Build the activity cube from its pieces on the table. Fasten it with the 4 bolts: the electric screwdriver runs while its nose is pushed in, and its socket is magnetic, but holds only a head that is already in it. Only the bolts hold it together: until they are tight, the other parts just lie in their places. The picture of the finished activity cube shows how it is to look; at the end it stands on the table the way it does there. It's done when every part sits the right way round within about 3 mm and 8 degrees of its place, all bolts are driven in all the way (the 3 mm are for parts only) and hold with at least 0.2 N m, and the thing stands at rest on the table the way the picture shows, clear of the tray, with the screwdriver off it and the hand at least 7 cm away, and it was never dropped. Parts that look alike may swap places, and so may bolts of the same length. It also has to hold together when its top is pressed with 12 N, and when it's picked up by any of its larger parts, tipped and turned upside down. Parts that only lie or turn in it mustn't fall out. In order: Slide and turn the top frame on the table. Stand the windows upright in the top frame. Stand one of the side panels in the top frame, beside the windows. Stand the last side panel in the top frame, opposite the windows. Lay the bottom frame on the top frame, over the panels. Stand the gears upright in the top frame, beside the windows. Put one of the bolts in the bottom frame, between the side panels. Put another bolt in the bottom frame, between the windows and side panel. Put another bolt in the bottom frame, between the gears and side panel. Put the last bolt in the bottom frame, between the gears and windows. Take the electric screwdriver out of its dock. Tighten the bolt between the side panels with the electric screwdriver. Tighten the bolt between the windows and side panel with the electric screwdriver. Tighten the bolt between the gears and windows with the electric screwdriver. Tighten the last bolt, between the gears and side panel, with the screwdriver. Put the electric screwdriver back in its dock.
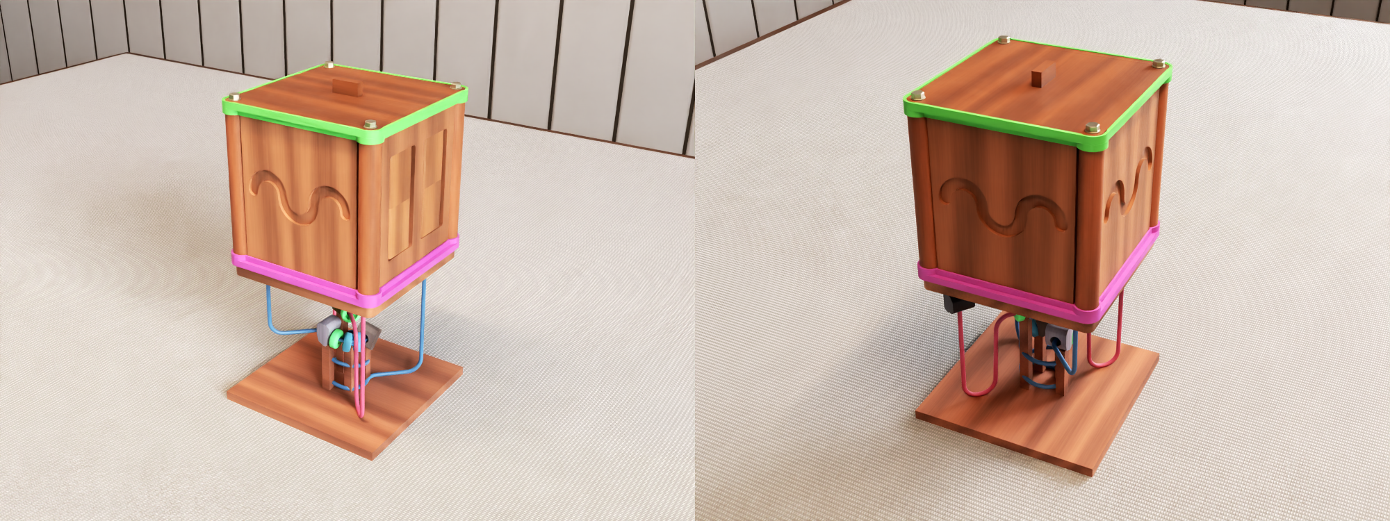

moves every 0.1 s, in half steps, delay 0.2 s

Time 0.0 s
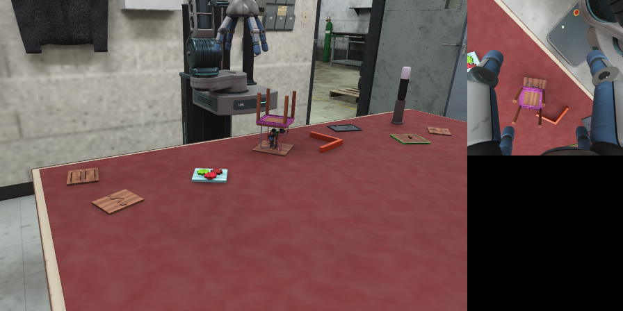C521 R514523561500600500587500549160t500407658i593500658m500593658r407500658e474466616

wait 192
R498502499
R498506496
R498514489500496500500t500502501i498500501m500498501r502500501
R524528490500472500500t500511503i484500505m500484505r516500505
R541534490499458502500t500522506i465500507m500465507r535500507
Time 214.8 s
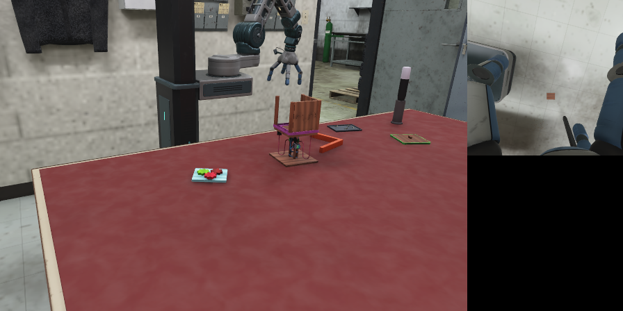C521 R581578752491599510599510497150t500416658i624500638m500584658r376500638e553462709

R520502485500504500500 B551500487
R514500488500504500500 B553499489
R502500497 B549499490
B540499492
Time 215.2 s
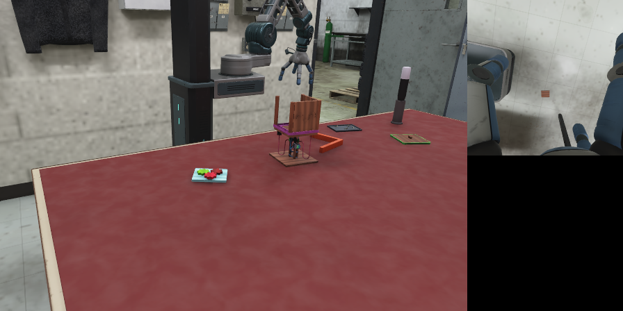C521 R600578758491599511599510495150t500416658i624500638m500584658r376500638e570462717

R494498501500498500500 B528499493
B513499493
R494498501
R492496501500498500500
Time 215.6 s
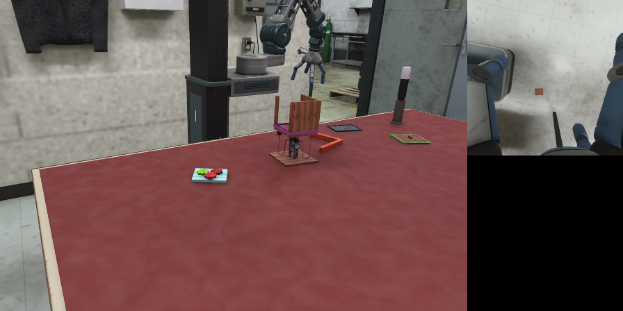C521 R615578766491599510599510493150t500416658i624500638m500584658r376500638e586462725

R489498509
R492502511500498500500
hold
hold
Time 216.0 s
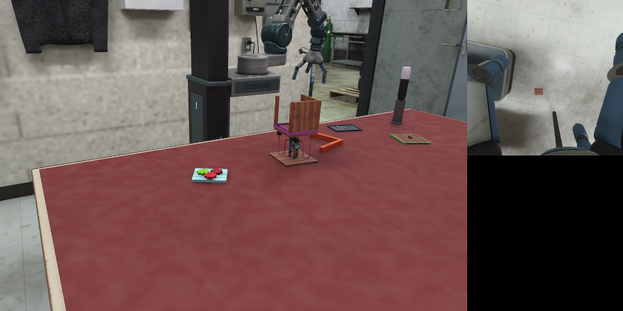C521 R617578766491599510599510494150t500416658i624500638m500584658r376500638e587462725

hold
hold
R501500498
hold
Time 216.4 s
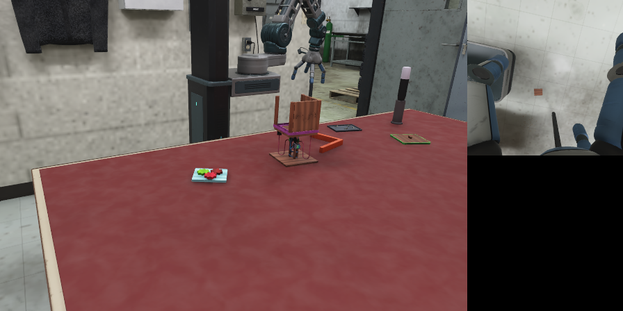C521 R616578767491599510599510494150t500416658i624500638m500584658r376500638e587462725

R500500500 B500500500
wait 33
R500504500
R500512500e500512500
R500518500e498520499
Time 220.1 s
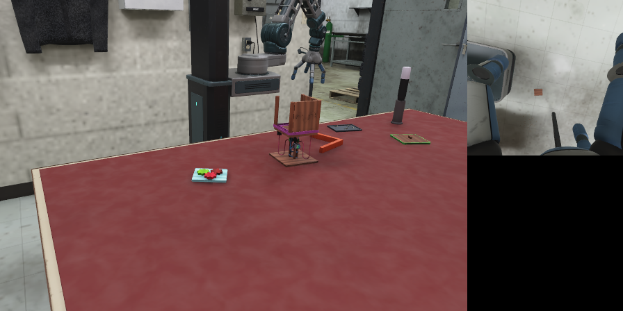C521 R616578767491599510599510494150t500416658i624500638m500584658r376500638e587462725

R500524500e498526499
R500530500e498530499
R500536500e500538500
R500542500e498544499
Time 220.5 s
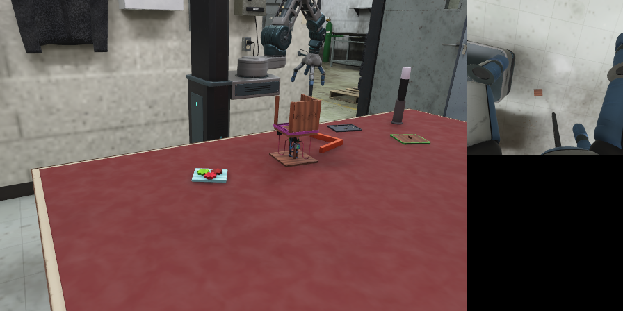C521 R616582767491599510599510494150t500416658i624500638m500584658r376500638e587465726

R500548500e498548499
R500554500e498554499
R500558500e498560499
R500562500e498568496
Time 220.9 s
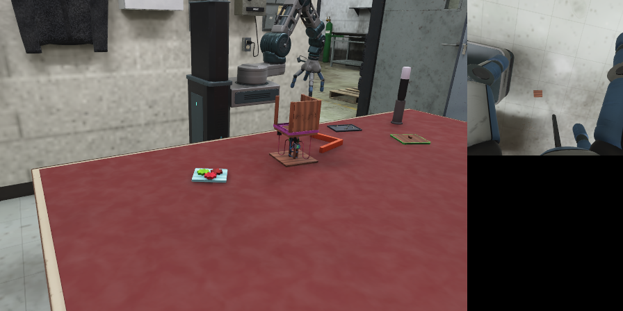C521 R616590767491599510599510494150t500416658i624500638m500584658r376500638e587474726

R500566500e495574494
R500570500e491582489
R498574499e489592485
R500576500e482600480
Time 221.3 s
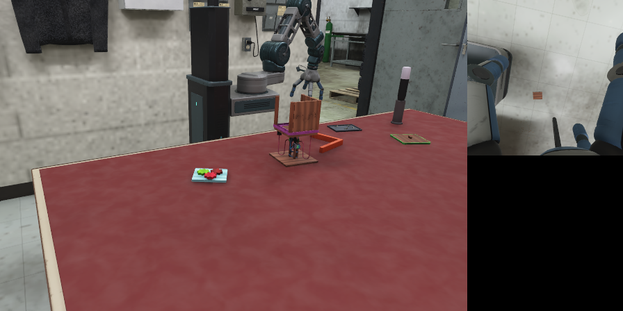C521 R616603767491599510599510494150t500416658i624500638m500584658r376500638e588486727

R500578500e480608473
R499578502e477616464
R500578500e477620452
R497580500e485620441
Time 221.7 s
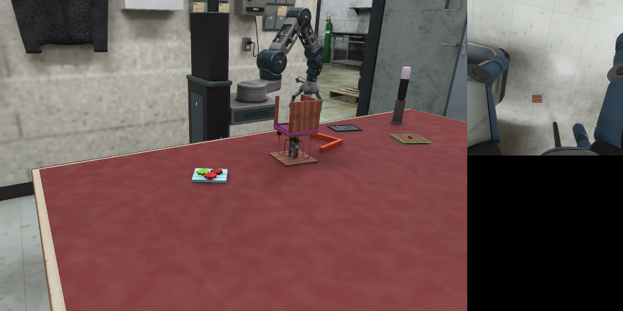C521 R616621767490599511599511495150t500416658i624500638m500584658r376500638e589499731

R500580500e498616430
R499576502e507612424
R499574502e512606420
R499572502e517600417
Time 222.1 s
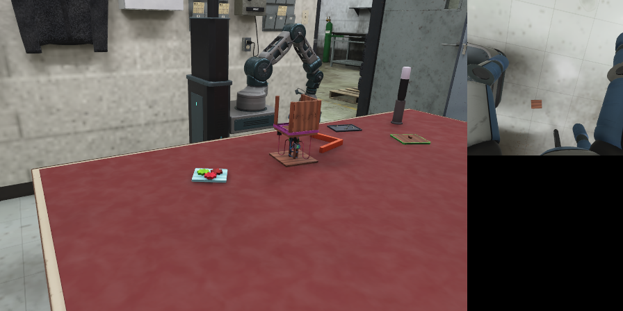C521 R616639767488599513599512495150t500416658i624500638m500584658r376500638e585518736

R498570503e523594416
R498566503e525590415
R498562503e527584414
R498558503e529580413
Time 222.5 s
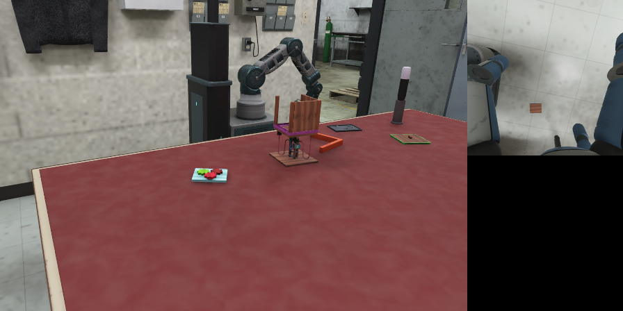C521 R616654767488598513599512495150t500416658i624500638m500584658r376500638e583535736

R498554503e529574413
R498548503e532568413
R497540505e532562413
R497536505e532556413
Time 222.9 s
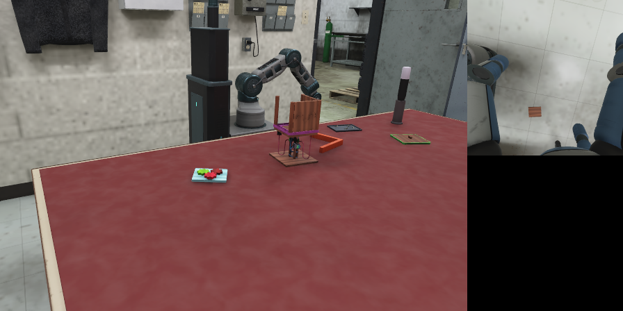C521 R616668767488598513599512495150t500416658i624500638m500584658r376500638e583548736

R498530503e532550413
R498524503e532544413
R498516503e532540413
R498510503e529534413
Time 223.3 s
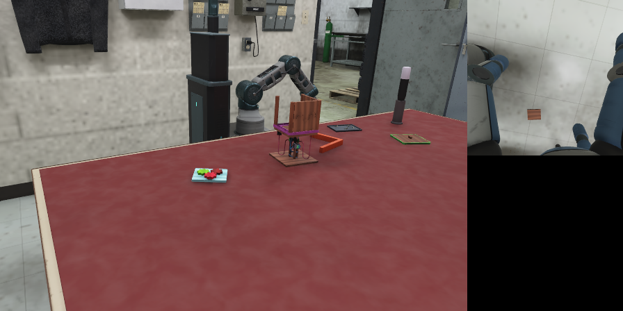C521 R616676767489599513599512495150t500416658i624500638m500584658r376500638e583556736

R498504503e528530415
Re527528416
Re523530416
Re516530418
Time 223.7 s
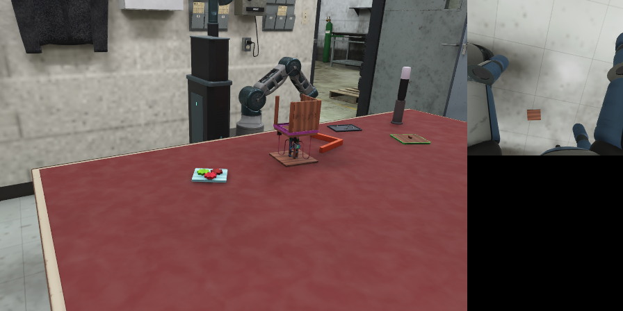C521 R616678767489599513599512495150t500416658i624500638m500584658r376500638e584558736

Re509536425
hold
R497504500
R498516503e502516504
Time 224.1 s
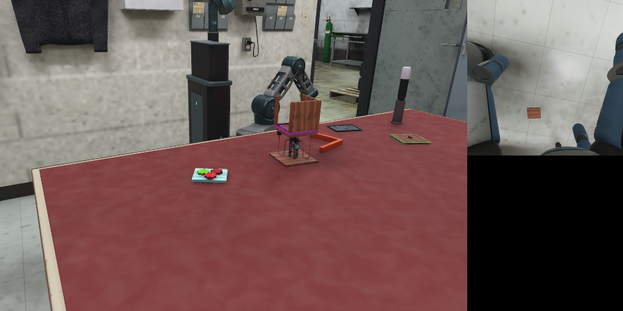C521 R616678767491599511599510494150t500416658i624500638m500584658r376500638e588557731

R500534500e502532501
R499544502e500546500
R499552502e500554500
R500560500e498562499
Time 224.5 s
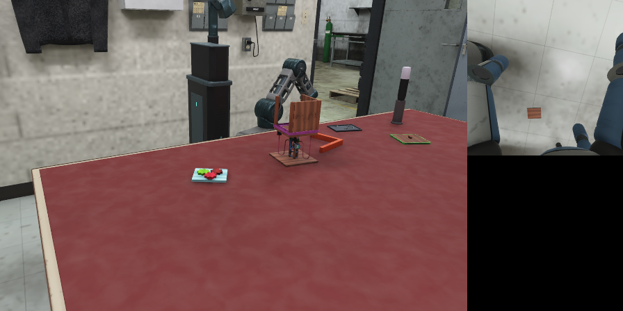C521 R616682767491599510599510494150t500416658i624500638m500584658r376500638e589560731

R500566500e498568496
R500566500e497572493
R500562500e494572488
R500554500e493568483
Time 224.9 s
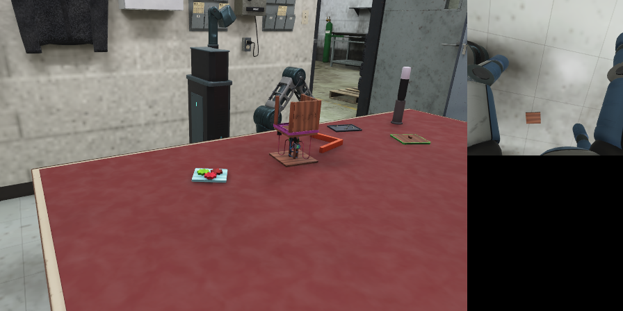C521 R616692767491599510599510494150t500416658i624500638m500584658r376500638e590572732

R502544501e492558480
R500532503e493546478
R499516502e495530479
hold
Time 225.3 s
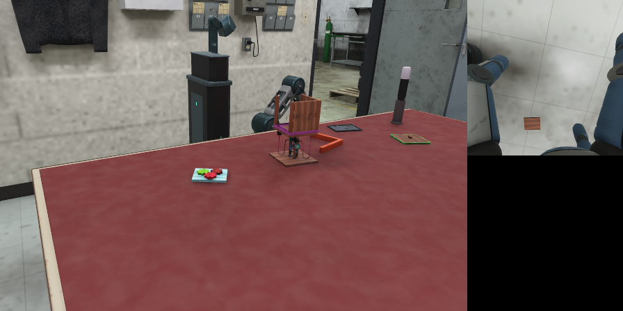C521 R616706767490599511599510495150t500416658i624500638m500584658r376500638e590583733

hold
R500502500
hold
hold
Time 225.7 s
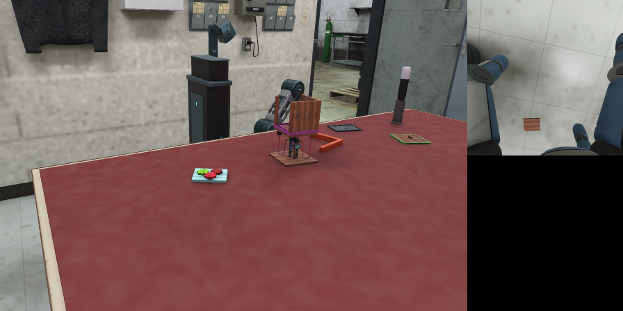C521 R616708767491599510599510494150t500416658i624500638m500584658r376500638e589586731

Ri499500501r501500501
Rt500497500i493500506m500503500r507500506
Rt500494500i482500513m500506500r518500513
Rt500493500i475500517m500508500r526500516
Rt500494500i477500514m500506500r523500513
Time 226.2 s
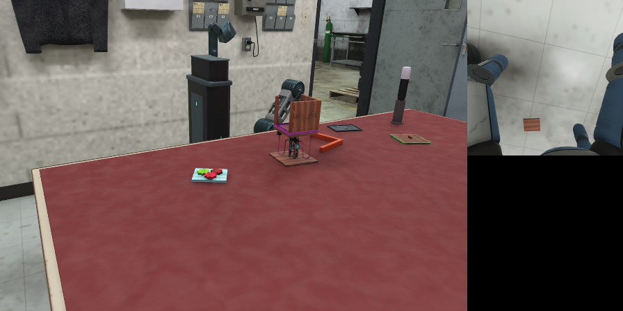C521 R616708767491599510599510494151t500415658i622500639m500585658r378500640e589586731

Rt500497500i485500508
hold
hold
hold
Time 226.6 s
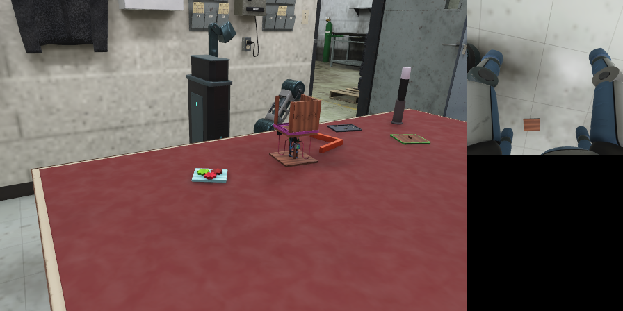C521 R616708767491599510599510494160t500406658i595500657m500593657r404500656e589586731

hold
R503502492500504500500
R509504484498508499500t500502500i497500500m500498500r503500500
R517512468496514499500t500512500i487500500m500488500r513500500
R527522451496522499500
R534532434496524499500t500511500i489500500m500489500r512500500
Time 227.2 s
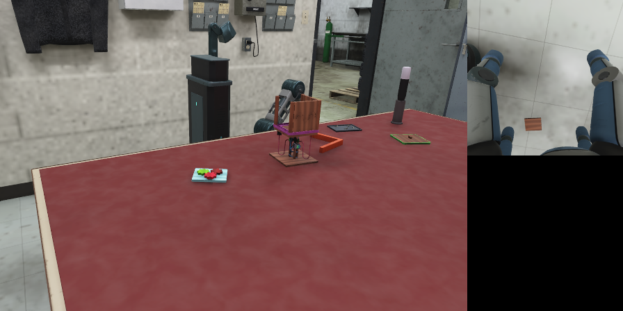C521 R616709766491599510599510492160t500407658i593500658m500593658r407500657e590586731

R536538428496524499500t500511500i489500500m500490500r512500500
R539542427494522498500t500511500i489500500m500489500r512500500
R539546427494520498500t500511500i489500500m500489500r512500500
R536548428497518498500t500511500i489500500m500490500r512500500
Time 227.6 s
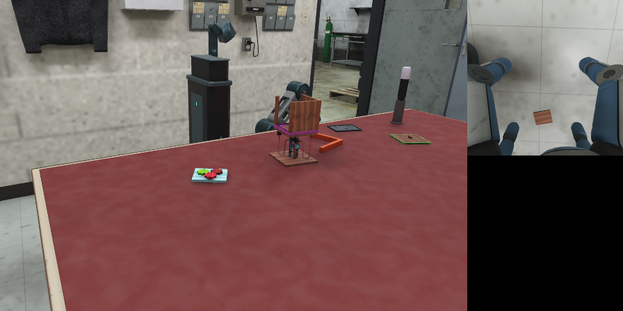C521 R623715753493599508596509475137t500423658i578500658m500579658r422500658e597589726

R536550428497518498500t500511500i489500500m500489500r512500500
R535554429497518498500t500511500i489500500m500489500r512500500
R537556430497516498500t500510500i489500500m500489500r511500500
R536558432497516498500t500504500i496500500m500490500r505500500
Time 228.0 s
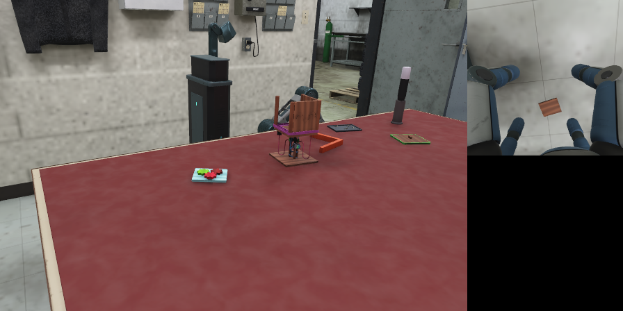C521 R630724739495600506593507463113t500435658i566500658m500567658r435500658e607595720

R534558434497516498500t500503500i495500500m500495500r504500500
R532562437497516498500i498500499m500499499
R533564440497516498500t500507499i490500499m500492499r510500499
R531568441498516499500t500513498i481500497m500482497r519500497
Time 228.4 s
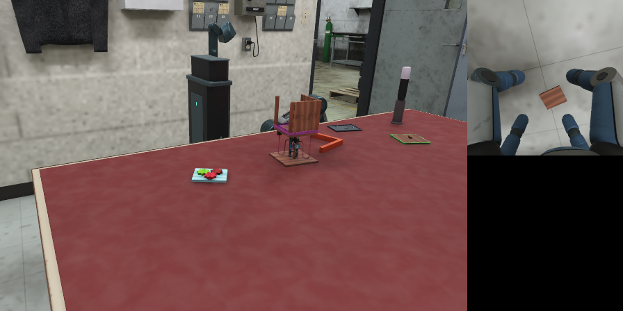C521 R638738722496600504587505450090t500446658i556500658m500554658r446500658e619605713

R530570440497516498500t500499500i499500500m500499500r499500500
R526572445497518498500i506500501m500506501
R525576451498518496500i509500501m500509501
R523574457498518496500t500498500
